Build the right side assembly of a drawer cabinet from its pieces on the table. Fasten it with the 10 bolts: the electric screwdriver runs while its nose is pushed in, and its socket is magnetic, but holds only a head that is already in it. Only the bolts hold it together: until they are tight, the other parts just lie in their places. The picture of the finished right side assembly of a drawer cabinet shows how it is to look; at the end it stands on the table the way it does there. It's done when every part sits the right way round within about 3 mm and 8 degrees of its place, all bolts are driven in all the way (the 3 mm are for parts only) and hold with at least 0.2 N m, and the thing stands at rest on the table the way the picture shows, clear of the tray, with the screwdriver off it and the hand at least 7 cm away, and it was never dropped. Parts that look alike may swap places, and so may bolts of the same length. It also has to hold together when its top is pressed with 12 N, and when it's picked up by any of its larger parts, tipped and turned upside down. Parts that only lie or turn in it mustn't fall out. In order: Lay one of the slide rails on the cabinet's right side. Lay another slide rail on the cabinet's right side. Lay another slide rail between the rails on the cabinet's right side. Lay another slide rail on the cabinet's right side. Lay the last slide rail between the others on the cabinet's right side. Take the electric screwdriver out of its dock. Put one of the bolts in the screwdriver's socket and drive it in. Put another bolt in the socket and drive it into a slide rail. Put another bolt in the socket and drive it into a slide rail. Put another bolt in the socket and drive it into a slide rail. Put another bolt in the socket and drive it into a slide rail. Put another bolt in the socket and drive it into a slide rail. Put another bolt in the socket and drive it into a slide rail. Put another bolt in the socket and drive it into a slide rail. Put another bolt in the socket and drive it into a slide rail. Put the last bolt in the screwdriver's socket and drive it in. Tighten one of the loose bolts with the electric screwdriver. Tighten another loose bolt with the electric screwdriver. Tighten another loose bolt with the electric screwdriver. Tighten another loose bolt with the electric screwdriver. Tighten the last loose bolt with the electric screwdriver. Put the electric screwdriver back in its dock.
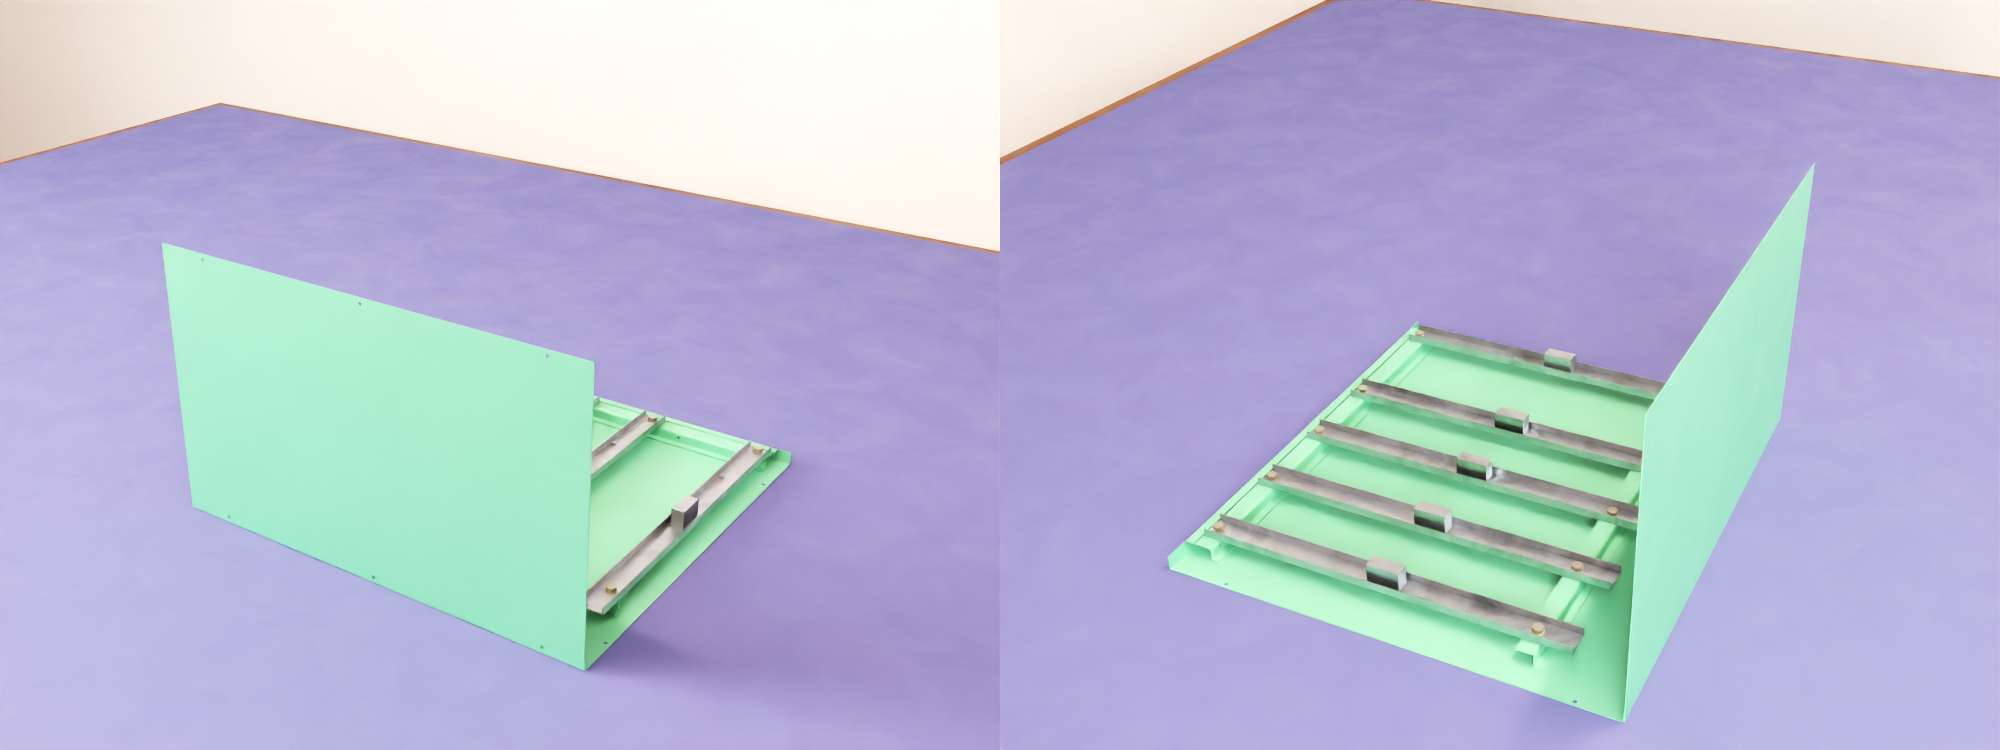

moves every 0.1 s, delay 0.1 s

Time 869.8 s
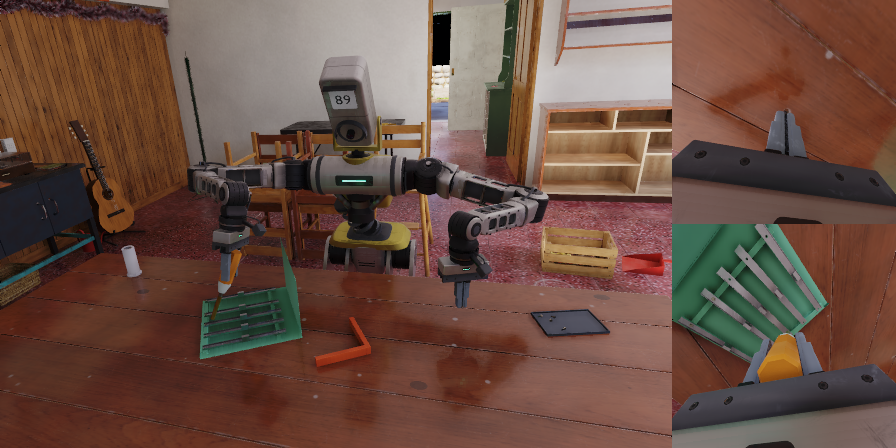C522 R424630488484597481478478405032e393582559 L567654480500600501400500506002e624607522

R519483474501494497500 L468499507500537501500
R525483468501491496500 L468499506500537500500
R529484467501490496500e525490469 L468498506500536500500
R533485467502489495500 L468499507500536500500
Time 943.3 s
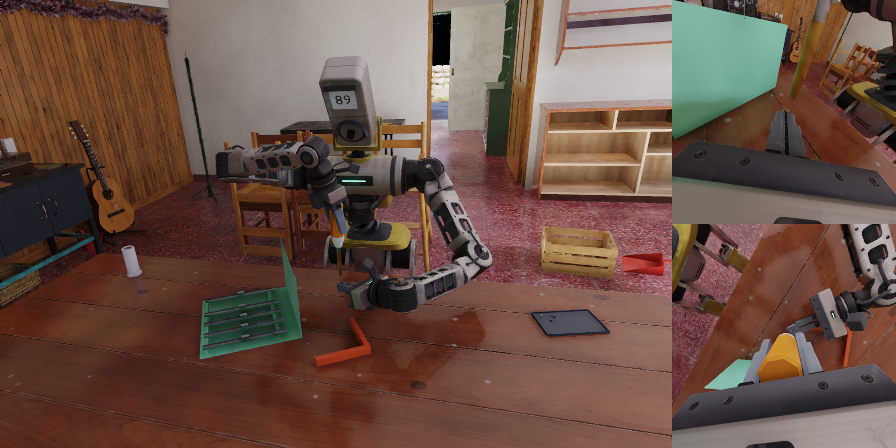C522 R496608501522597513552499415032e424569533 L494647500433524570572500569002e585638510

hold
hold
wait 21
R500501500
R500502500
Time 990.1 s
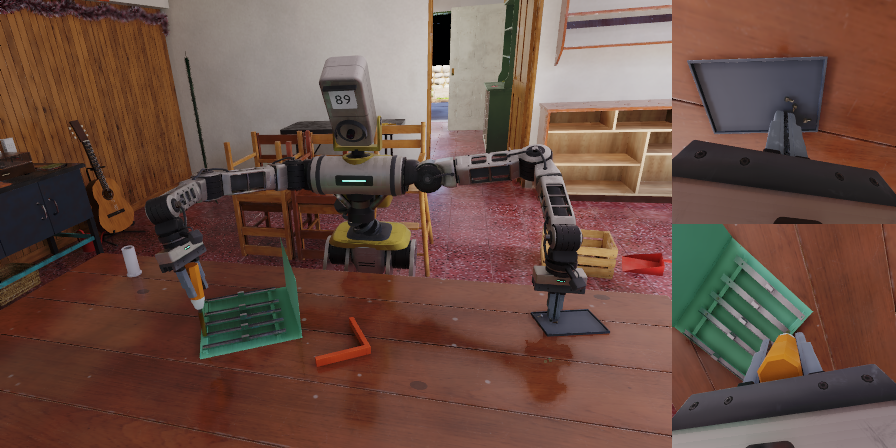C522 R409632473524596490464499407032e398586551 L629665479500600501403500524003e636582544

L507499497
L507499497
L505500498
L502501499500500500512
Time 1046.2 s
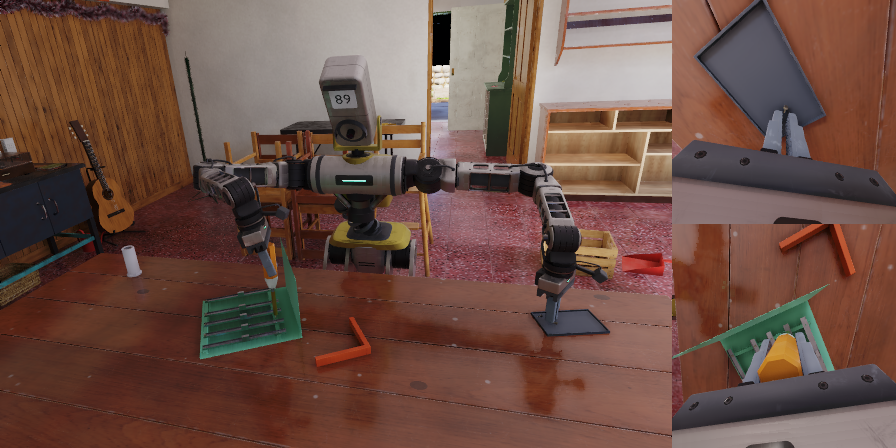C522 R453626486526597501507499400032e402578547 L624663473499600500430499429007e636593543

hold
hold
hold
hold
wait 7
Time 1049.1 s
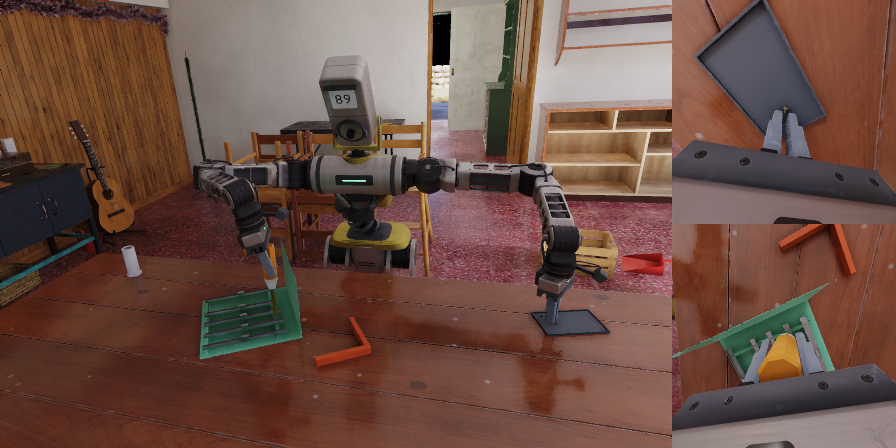C522 R453627486526597501507499400032e402579547 L624663473499600500430499429007e636593543

R500503500
R500501500
hold
hold
hold
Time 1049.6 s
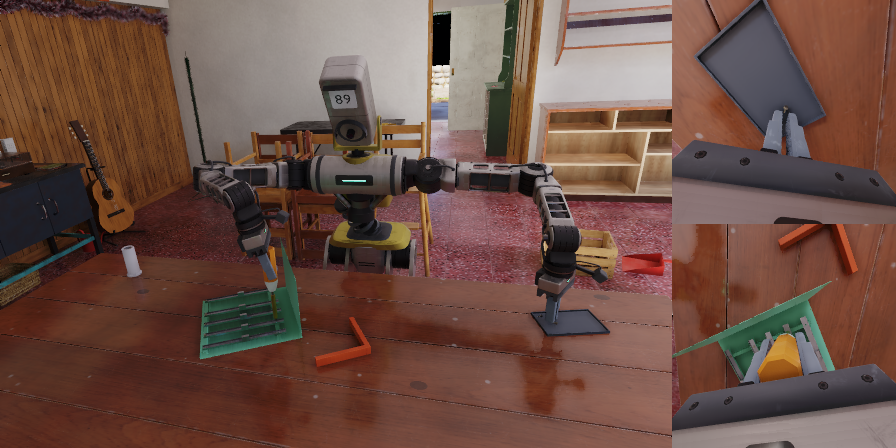C522 R453629486526597501507499400032e402579547 L624663473499600500430499429007e636593543

Re500505499
hold
L500499500
hold
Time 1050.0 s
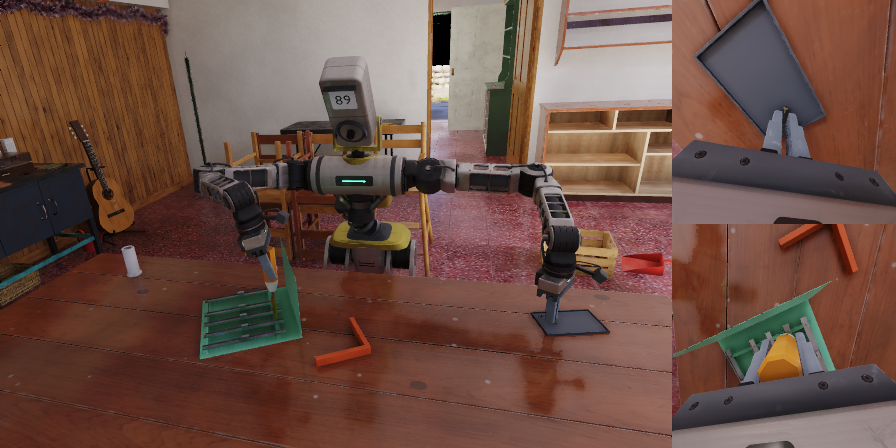C522 R453629486526597501507500400032e402581547 L624663473499600500430499429007e636594543

hold
hold
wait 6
R500500500
R500502500
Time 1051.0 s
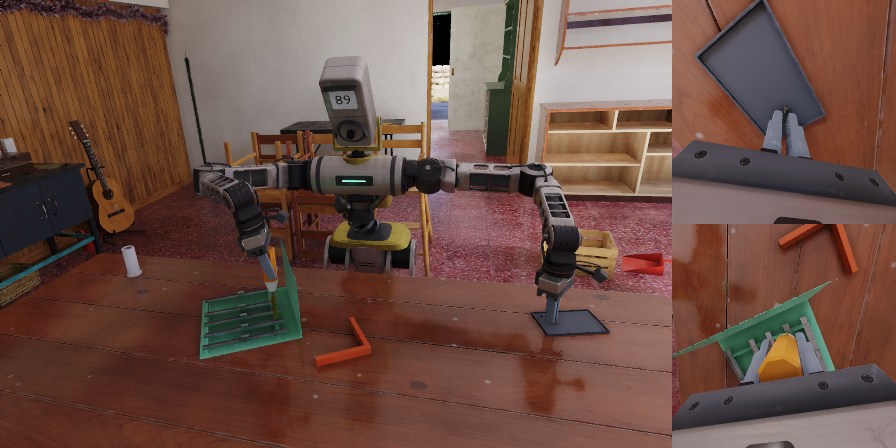C522 R453629486526597501507499400032e402581547 L624663473499600500430499429007e637594543

R500503501
R500503501
R500502500
R500501500
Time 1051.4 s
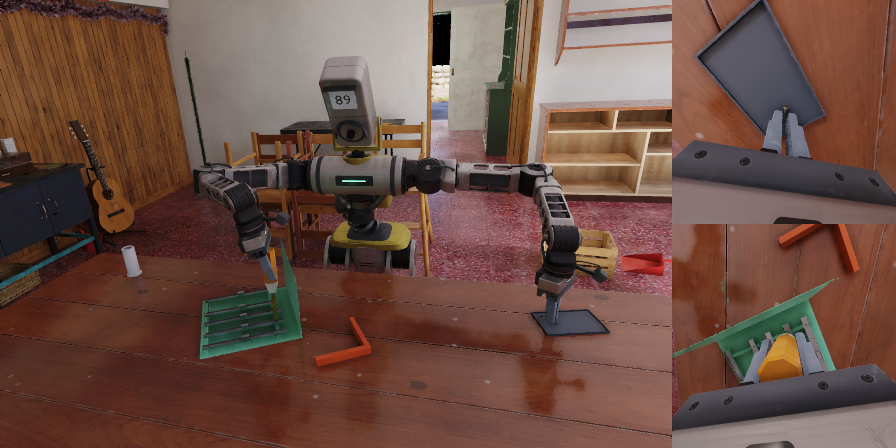C522 R453630486526597501507499400032e402581547 L624663473499600500430499429007e637594543

R500499500
hold
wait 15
R501496500
R501494500
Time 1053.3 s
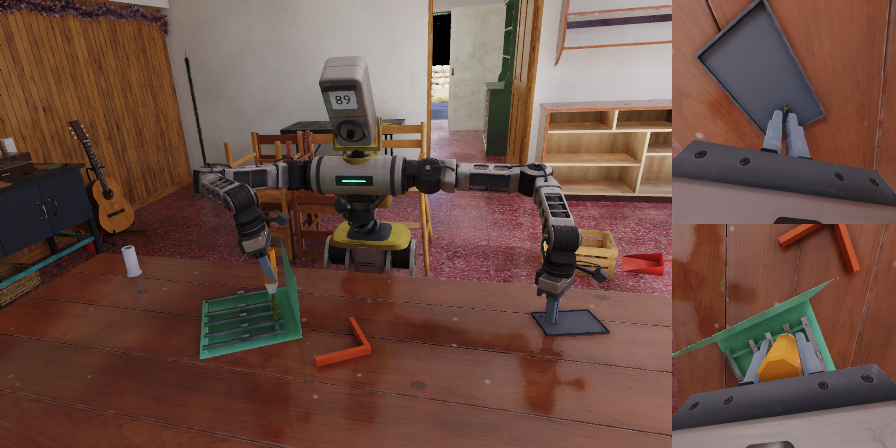C522 R453630486526597501507499400032e402581547 L624663473499600500430499429007e637594543

R501495499
hold
R500499500
hold
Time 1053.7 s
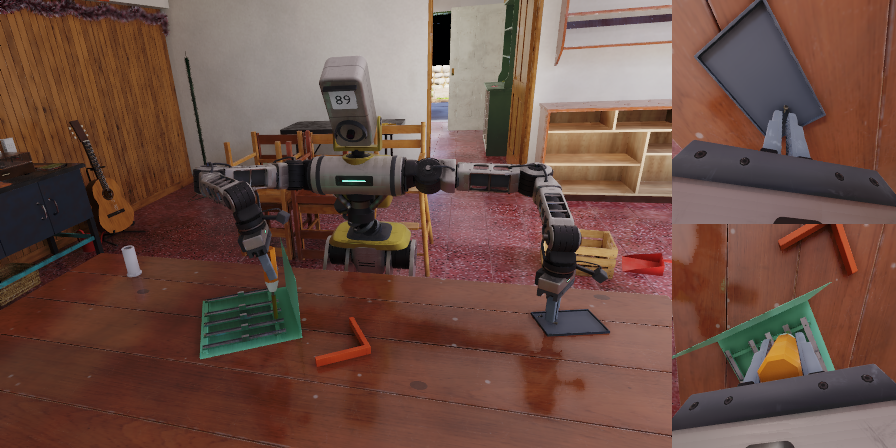C522 R453629486526597501507499400032e402581547 L624663473499600500430499429007e637594543

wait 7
R500500500
R500501500
R500502500
R499503501
hold
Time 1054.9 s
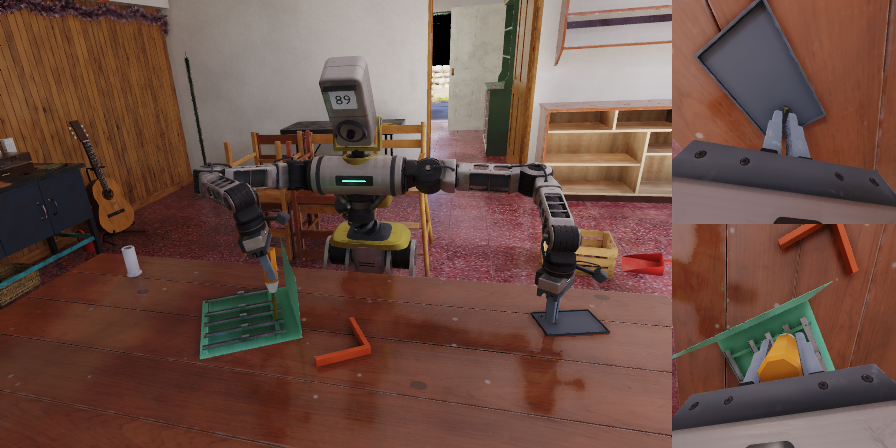C522 R453630486526597501507499400032e402581547 L624663473499600500430499429007e637594543

R500501500
hold
R500500500
R500500500
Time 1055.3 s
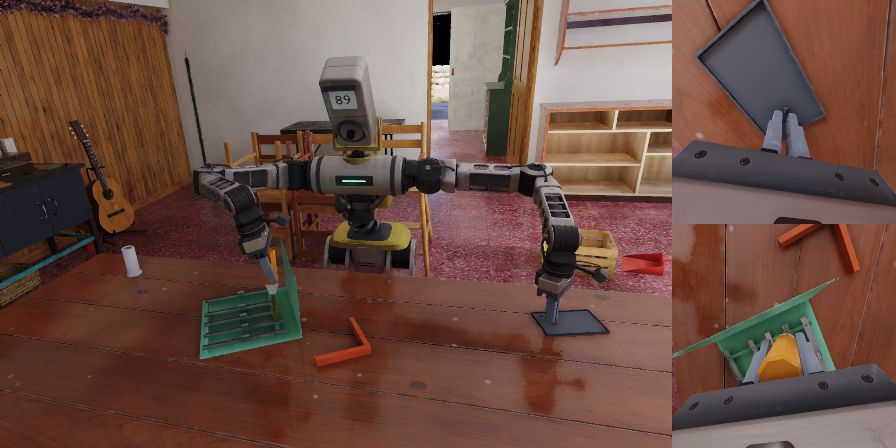C522 R453631486526597501507499400032e402582547 L624663473499600500430499429007e637594543

R500501500
hold
R500500501
R500499500
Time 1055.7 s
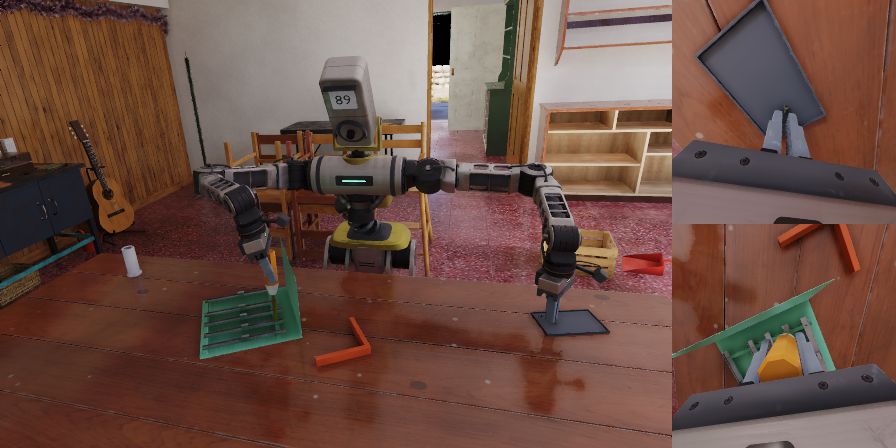C522 R453631486526597501507499400032e402582547 L624663473499600500430499429007e637594543

hold
hold
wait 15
R499499500
hold
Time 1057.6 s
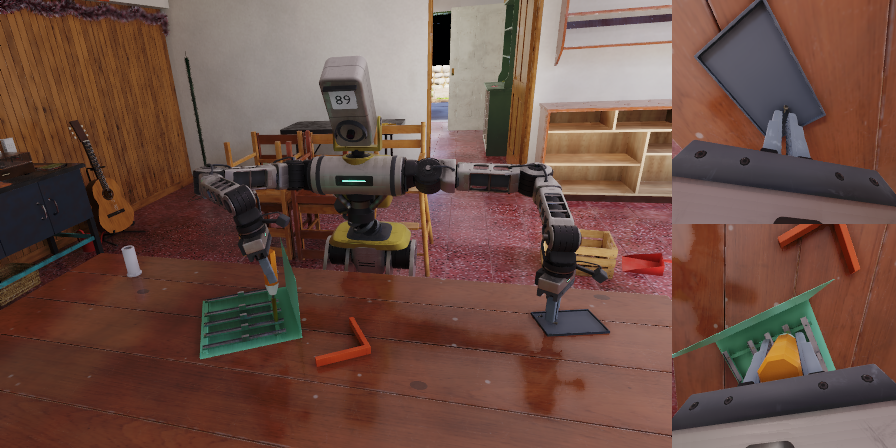C522 R453631486526597501507499400032e402582547 L624663473499600500430499429007e637594543

R499499501
hold
hold
hold
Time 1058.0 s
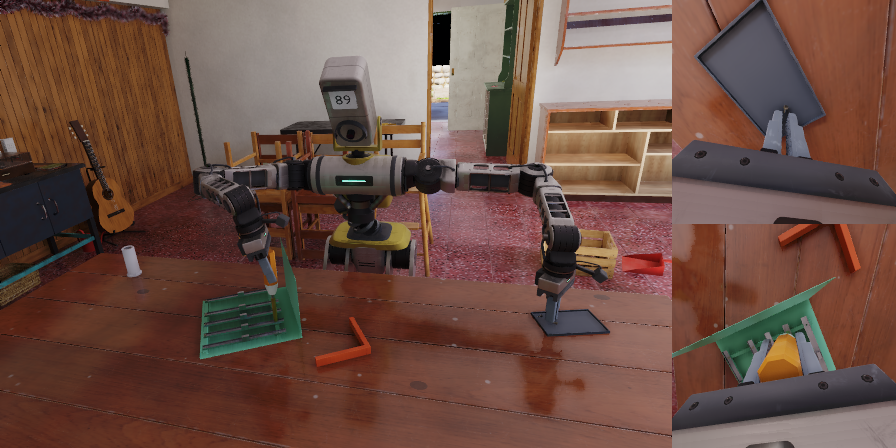C522 R453631486526597501507499400032e402582547 L624663473499600500430499429007e637594543

R500499500
Re500504499
hold
hold
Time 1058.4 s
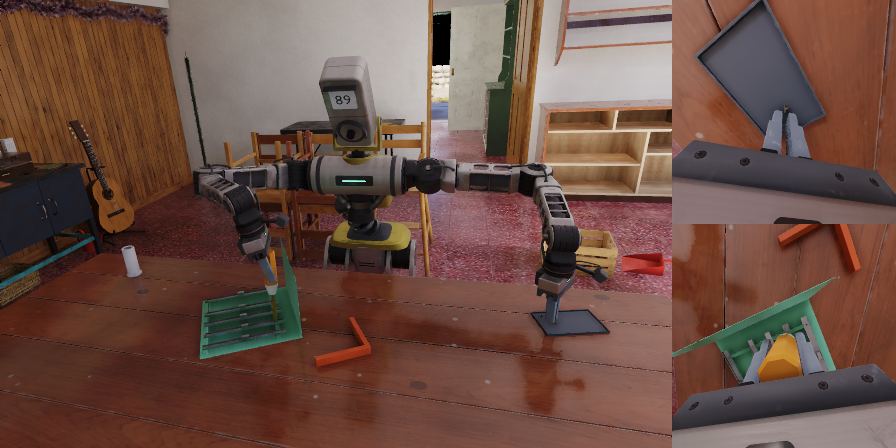C522 R453631486526597501507499400032e402583547 L624663473499600500430499429007e637594543

hold
hold
hold
hold
hold
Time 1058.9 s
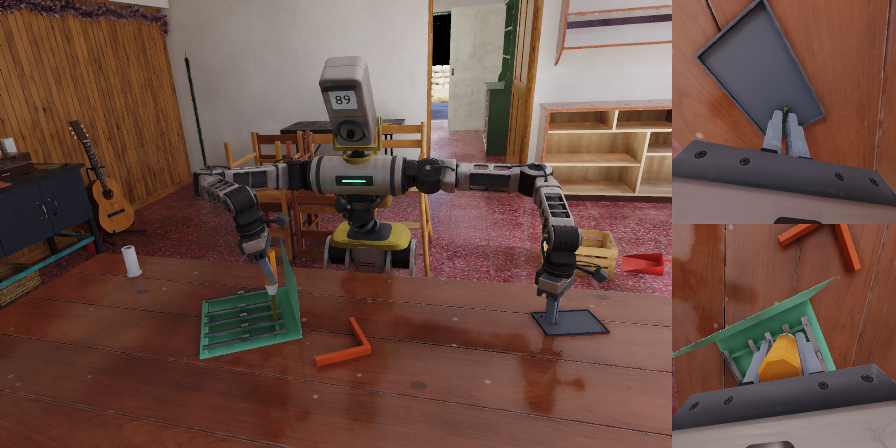C522 R453631486526597501507500400032e402583547 L624663473499600500430499429007e637594543

hold
hold
hold
hold
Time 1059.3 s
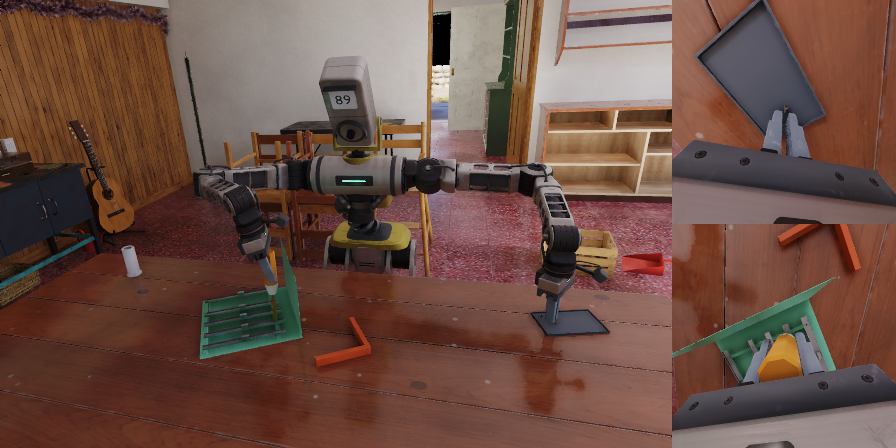C522 R453631486526597501507500400032e402583547 L624663473499600500430499429007e637594543

hold
R500499499
hold
R500500499
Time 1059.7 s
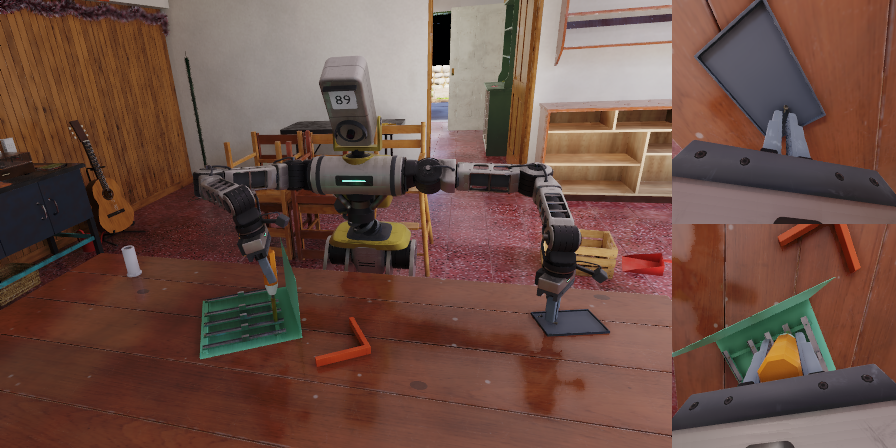C522 R453631486526597502507500400032e402583547 L624663473499600500430499429007e637594543

R500500499
hold
hold
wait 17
R501500501
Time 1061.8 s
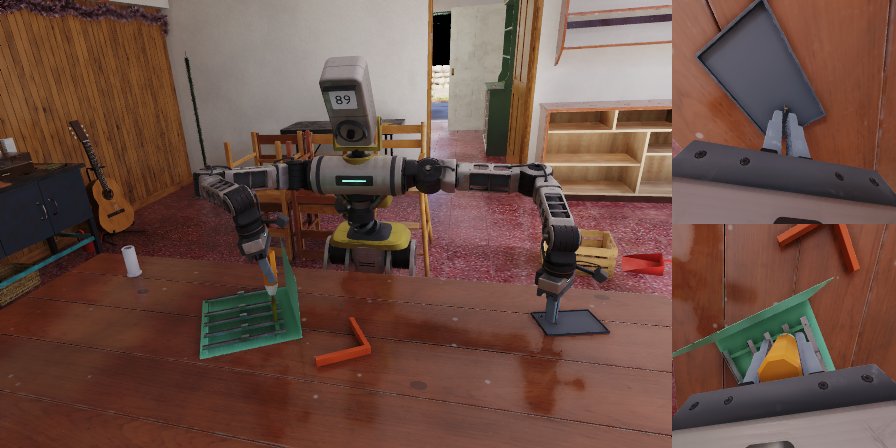C522 R453631485526597501507499400032e402583547 L624663473499600500430499429007e637594543

hold
hold
R500500501
hold
hold
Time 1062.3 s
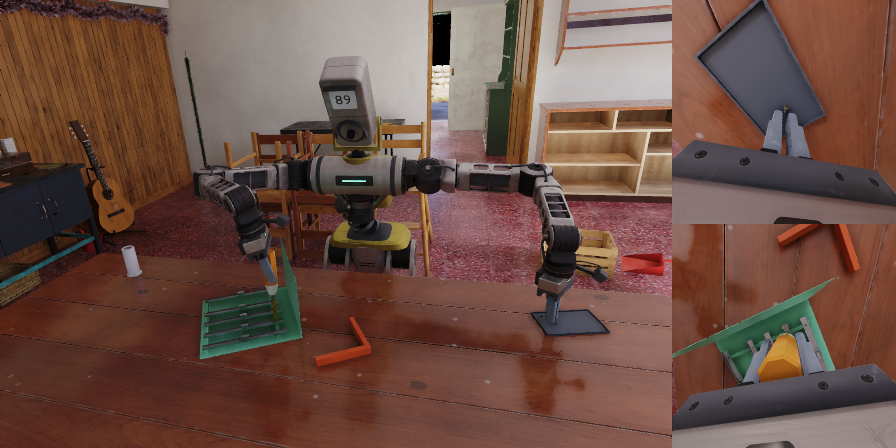C522 R453631486526597501507499400032e402583547 L624663473499600500430499429007e636594543

hold
hold
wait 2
Re499510499
hold
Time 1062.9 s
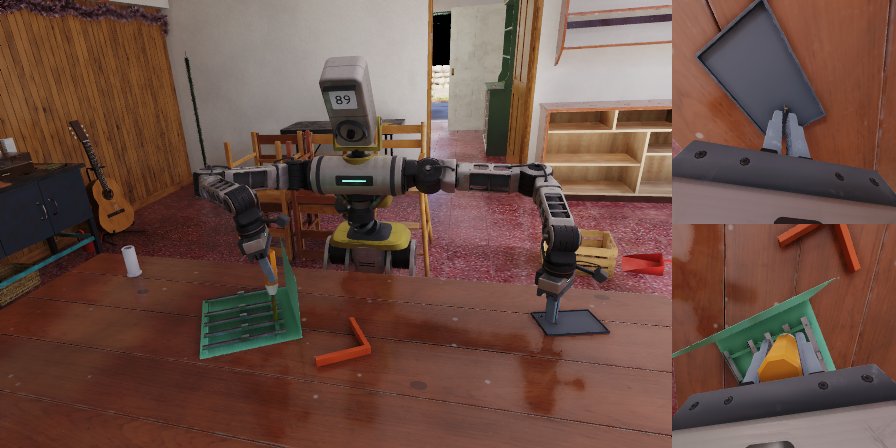C522 R453631486525597501507499400032e401585547 L624663473499600500430499429007e636593543

hold
hold
hold
hold
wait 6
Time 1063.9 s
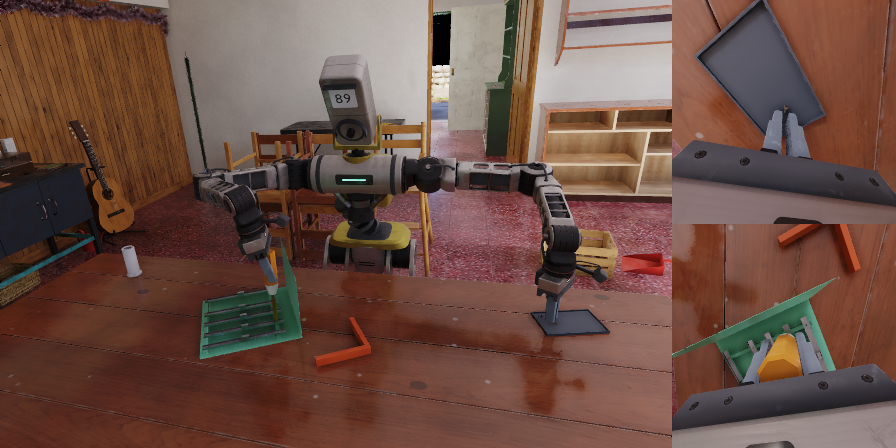C522 R453631486526597501507499400032e401585547 L624663473499600500430499429007e636593543

R500500501
hold
hold
R499500500
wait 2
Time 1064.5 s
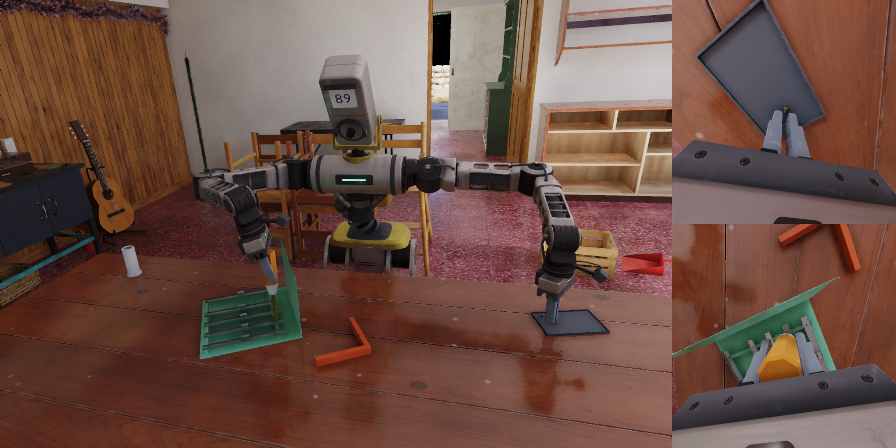C522 R453631486526597501507499400032e401586547 L624663473499600500430499429007e636593543

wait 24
R500501500
R500502500
R500504500
R500506500
R500506500
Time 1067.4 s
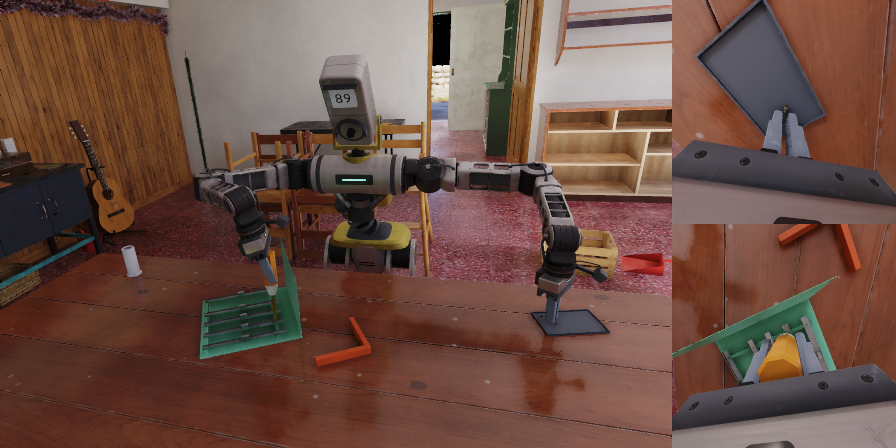C522 R453632486526597501507499400032e401586547 L624663473499600500430499429007e636593543

hold
hold
R500505500
hold
